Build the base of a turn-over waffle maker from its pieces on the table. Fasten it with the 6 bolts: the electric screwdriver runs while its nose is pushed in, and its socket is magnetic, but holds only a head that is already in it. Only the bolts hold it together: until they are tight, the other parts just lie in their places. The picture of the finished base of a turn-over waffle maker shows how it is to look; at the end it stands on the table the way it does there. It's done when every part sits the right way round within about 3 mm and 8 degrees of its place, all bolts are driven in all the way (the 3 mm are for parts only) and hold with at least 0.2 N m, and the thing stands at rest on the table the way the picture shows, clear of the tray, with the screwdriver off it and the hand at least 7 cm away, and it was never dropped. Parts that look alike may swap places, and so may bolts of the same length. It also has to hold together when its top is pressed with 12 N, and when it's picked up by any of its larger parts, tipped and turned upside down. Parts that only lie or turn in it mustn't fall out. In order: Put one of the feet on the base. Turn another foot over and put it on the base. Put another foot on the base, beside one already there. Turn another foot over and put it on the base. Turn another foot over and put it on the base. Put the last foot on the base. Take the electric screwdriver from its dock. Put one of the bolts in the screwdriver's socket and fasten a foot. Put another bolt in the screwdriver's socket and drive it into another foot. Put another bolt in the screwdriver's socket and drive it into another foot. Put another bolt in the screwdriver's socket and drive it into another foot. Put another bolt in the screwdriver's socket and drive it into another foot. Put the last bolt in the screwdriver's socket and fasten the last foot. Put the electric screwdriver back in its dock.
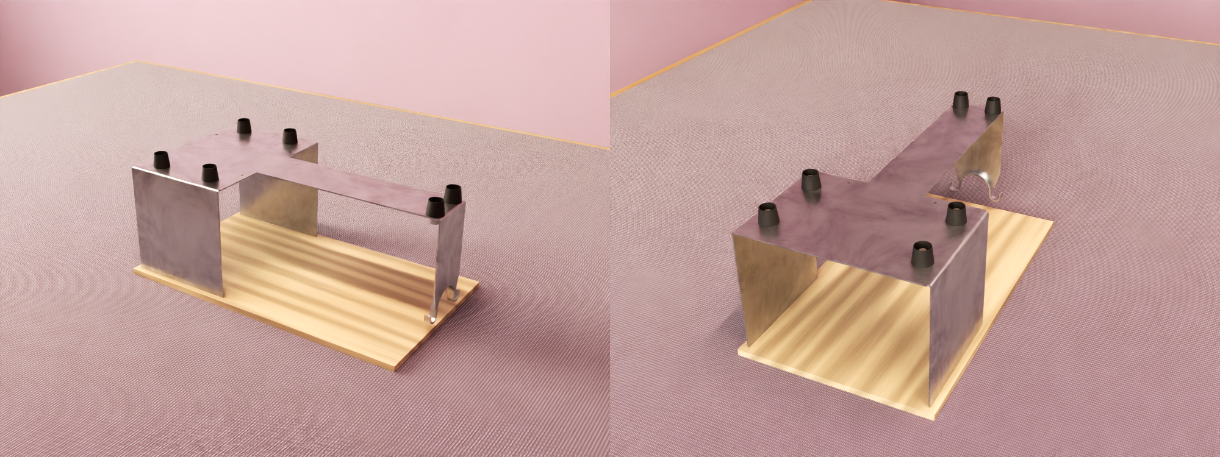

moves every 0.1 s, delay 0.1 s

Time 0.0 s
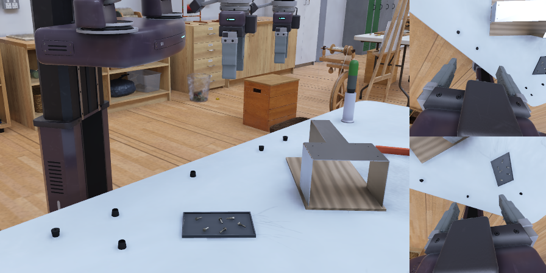C518 R516543489500600500477500403094e483424490 L555547564500600500476500403094e516432572

R499499500 L499499500
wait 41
B501504494
B502513481
B504523467
B506532455
B508539444
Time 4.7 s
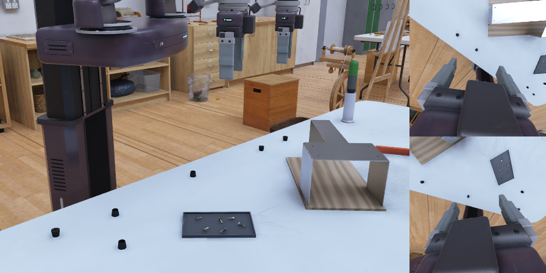C518 R514543489500600500472500404094e483424493 L558547562501600500471500404094e520432573

B509545435
B510548430
B511550427
B511550427
B510548430
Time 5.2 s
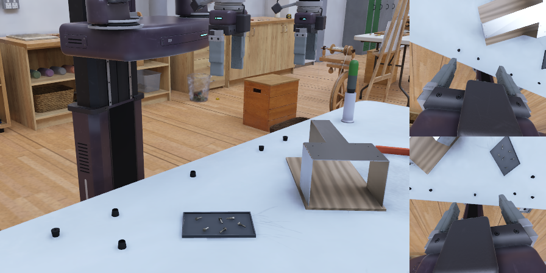C518 R513543496500600500449500414094e482424506 L572547557500600500449500414094e538432576

B509544436
B507538445
B506530456
B504521469
B502512484
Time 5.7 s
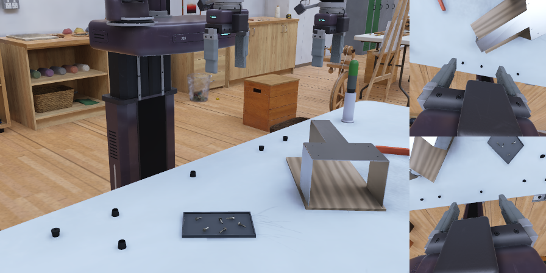C518 R513543502500600499431499427094e485424519 L584547548500600499431500428094e554432574

hold
hold
hold
hold
hold
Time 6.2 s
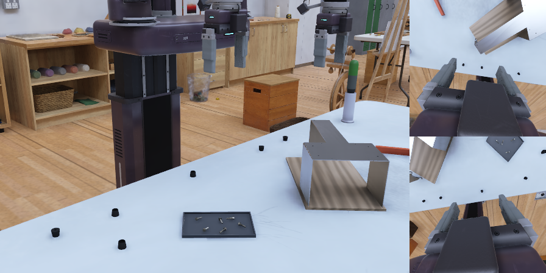C518 R512543503500600500429500429094e485424520 L585547546500600500429500430094e556432574

hold
hold
hold
hold
hold
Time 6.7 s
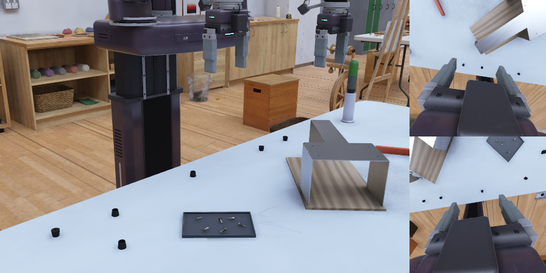C518 R512543503500600500429500429094e485424520 L585547546500600500429500430094e556432574

hold
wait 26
R499501501500500500460 L500499501500500500460
R496510502500500500460 L507499507500500500460
R493522504500500500460 L517500514500500500460
R489535507500500500480 L528501522500500500479
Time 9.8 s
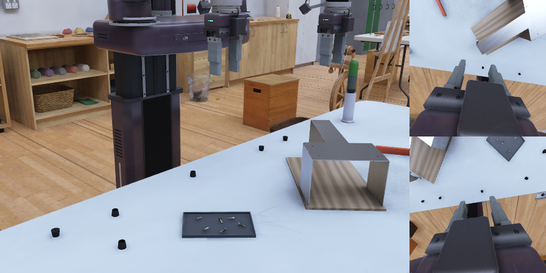C518 R511546503500600500429500429042e486425519 L587547548500600500429500430046e557432574

R487544508 L536502528
R485548510 L539502531
R483548512 L539502532
R482547513 L538501532
R482547513 L537500531
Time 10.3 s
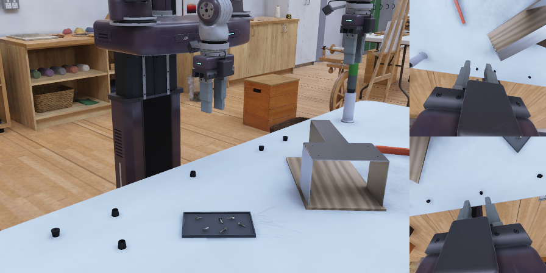C518 R504571508499600500429500429034e501442510 L608548563499600499429499430035e568436582

R481547515 L530500525
R479546516 L522500518
R480546516 L512499510
R482545515
R487538510
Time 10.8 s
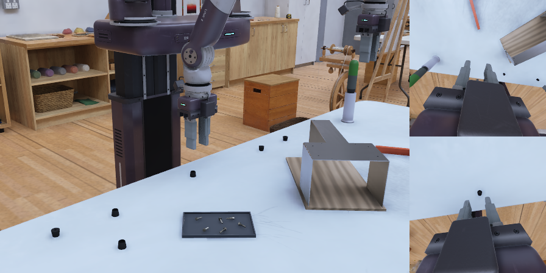C518 R495597517500600500429500429034e513471505 L620549573500600499429499430035e576440588

R493528504
R497515501
hold
hold
R499499501
hold
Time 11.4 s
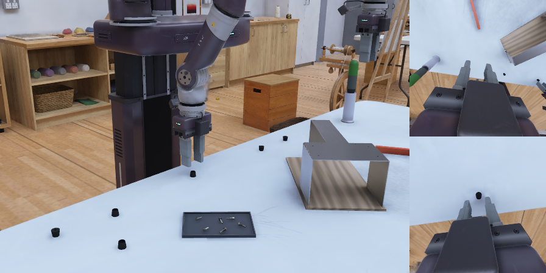C518 R493608518500600500429500429034e515486504 L620549573500600500429500430035e576440588

hold
hold
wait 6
R499504498
R500511496
R500514496
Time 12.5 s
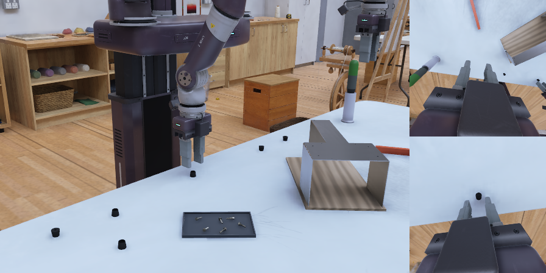C518 R493609518500600500429500429034e515487504 L620549573500600500429500430035e576440588

R500513497
R499510499499500499500
R499507500
hold
R499501501
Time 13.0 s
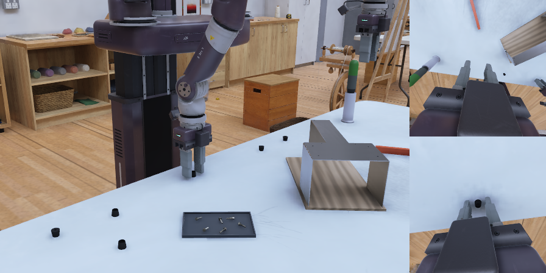C518 R493615517501600500429500429034e515493503 L620549573500600500429500430035e576440588

R498500501500500500466
hold
R499499500
hold
hold
hold
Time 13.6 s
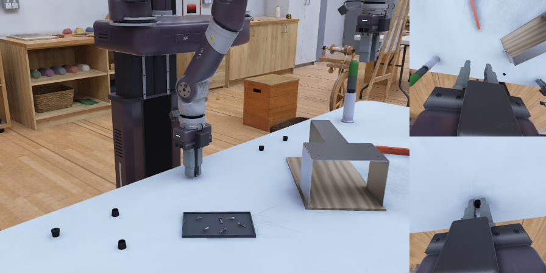C518 R493615517501600500429500429014e515494503 L620549573500600500429500430035e576440588

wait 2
R499498500
R501487501
R505475503
R518469507
R531467512
R539470515
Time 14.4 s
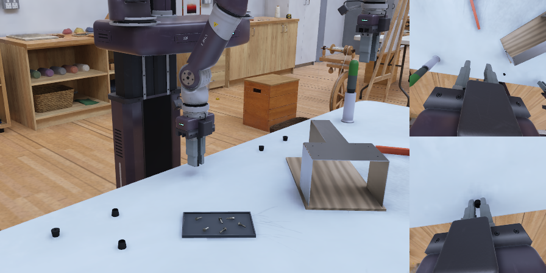C518 R497606518501600499429500429014e517484508 L620549573500600500429500430035e576440588

R543474516
R545476516
R546476516
R546477517
R547479518
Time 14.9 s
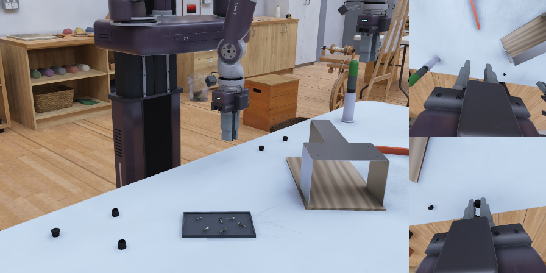C518 R520592527500600499429499429014e522465526 L620549573500600500429500430035e576440588

R547481518e498487519
R548481517 Le501500500
R548482517
R548485519
R547489519
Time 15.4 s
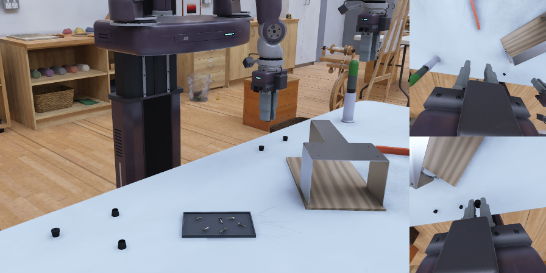C518 R546581536500600499429499429014e523458537 L620548573500600500429500430035e576439588

R548489519
R548490519
R546491517
R534498512
R521506508
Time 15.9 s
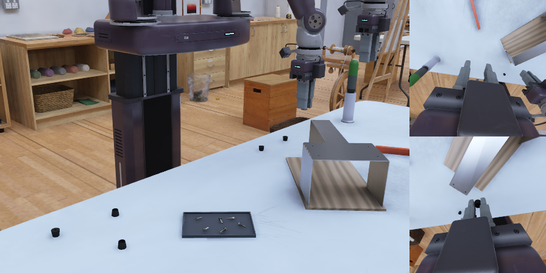C518 R572576545500600499429499429014e528465543 L620549573500600500429500430035e576439588

R509506504
hold
hold
hold
hold
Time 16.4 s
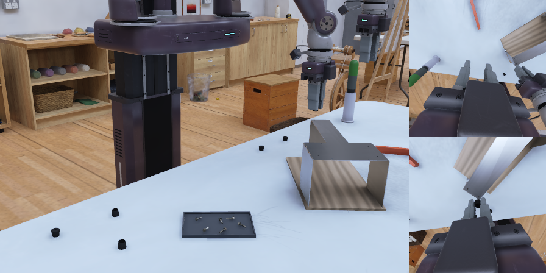C518 R578578547501600499429500429014e530469545 L620549573500600500429500430035e576439588

hold
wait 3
R499503500
R499509499
R498511498
R498511499
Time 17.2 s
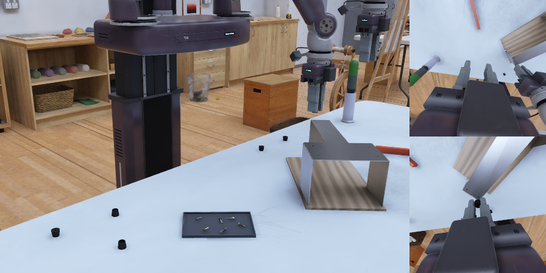C518 R578580547500600499429499429014e531471544 L620549573500600500429500430035e576439588

R499509500
R499507500
R499504500
R499502500
hold
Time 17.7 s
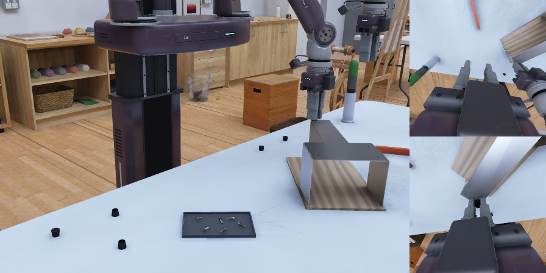C518 R578585547500600499429500429014e532475544 L620549573500600500429500430035e576439588

R498500499
hold
hold
hold
hold
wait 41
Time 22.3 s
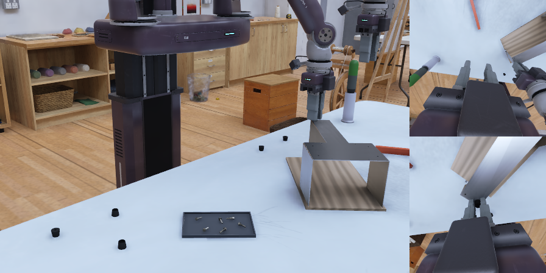C518 R578585547501600499429500429014e532475544 L620549573500600500429500430035e576439588

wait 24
R498500500500500500515
R498500500500500500508
R499499500 L497500500
L490507502500501499500
R499497500 L481516505500502499500
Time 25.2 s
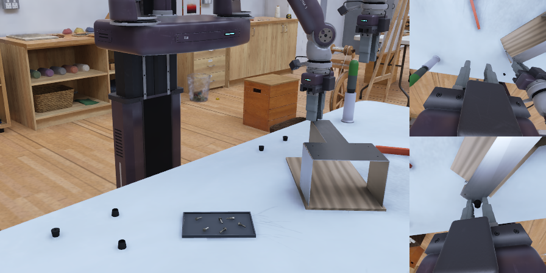C518 R578585547500600499429500429022e532475544 L620549573500600500429500430035e576439588

R498488500 L472524509500504500500
R495478499500500500497 L465531511500505500500
R483477491500500500507 L461535511500505500500
R469483480500501500500 L460535511500505500500
R459491474500502500500 L461534511500505500500
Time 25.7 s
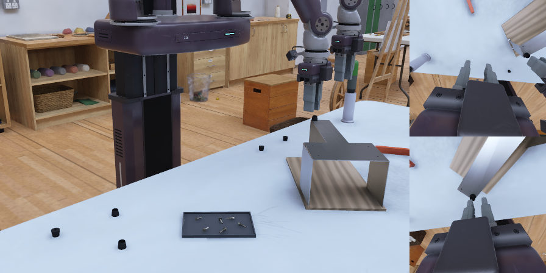C518 R573578544501600499429500429019e530468543 L603566578500600500424500436035e577443587

R456497471500503501500 L461534511500505500500
R455501471 L461535512500505499500
R455502471500502501500 L462535512500505499500
R454501471500503501500 L462535512500505500500
R454501471 L462535512500505500500
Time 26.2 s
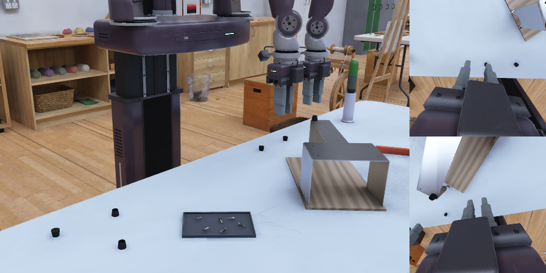C518 R550577529501600500426500432019e522456533 L583585585501600500418500443035e582456585

R454502471500502500500 L463536512500505500500e513544496
R454502471500503500500 L467536511500505499500
R454501471 L477532507500503499500
R453501471499502501500e479497473 L488526503
R454501471500503501500e473499473 L495515501
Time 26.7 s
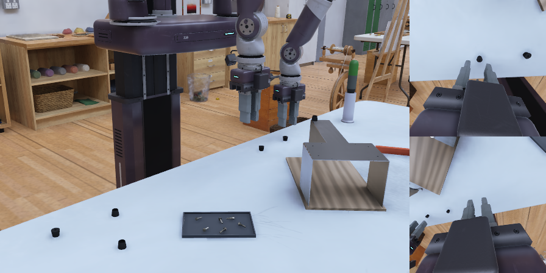C518 R526578514501600500424501435019e514452519 L567605590501600500414500450035e587479583

R454501471500503501500e468501473 L498504500
R454501471500502500500e464501474
R456500470500502500500e462501476 Le503501499
R463498464497503498500e465498473
R472495457493503495500
